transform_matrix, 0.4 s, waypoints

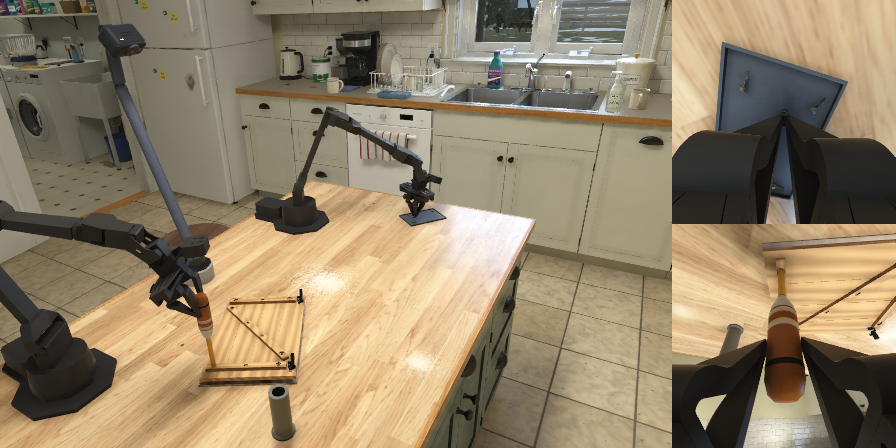R 351 -294 193, 43 26 -86, -51 86 0, 31. L 434 685 15, 0 0 -100, -90 43 0, 2. Camera 1051 -849 784, -48 76 -44, 86 51 -5
right matrix: -0.743 -0.508 0.435 0.351 -0.438 0.861 0.258 -0.294 -0.505 0.001 -0.863 0.193; gripper: 0.031
left matrix: -0.433 -0.901 0.001 0.434 -0.901 0.433 -0.002 0.685 0.002 -0.001 -1.000 0.015; gripper: 0.002

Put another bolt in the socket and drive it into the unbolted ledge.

right matrix: -0.741 -0.510 0.436 0.350 -0.439 0.860 0.259 -0.294 -0.508 0.001 -0.862 0.195; gripper: 0.027
left matrix: -0.433 -0.901 -0.001 0.434 -0.901 0.433 -0.003 0.684 0.003 -0.001 -1.000 0.015; gripper: 0.001
